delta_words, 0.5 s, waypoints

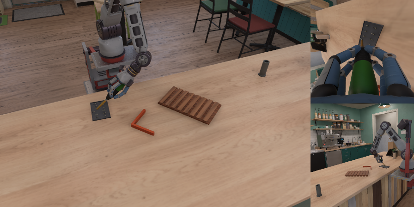R -228 818 1018, -67 70 -22, 57 69 46, 7, tips 20 -10 145, 18 13 146, -18 13 145, -18 -12 146. Base. Camera 928, 0 66 75, 100 0 0

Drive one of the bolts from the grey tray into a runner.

R left 42 up 28 near 12 tipnear 12 cw 25 tipright 25 close 7t498513494i500477490m500481490r500521489
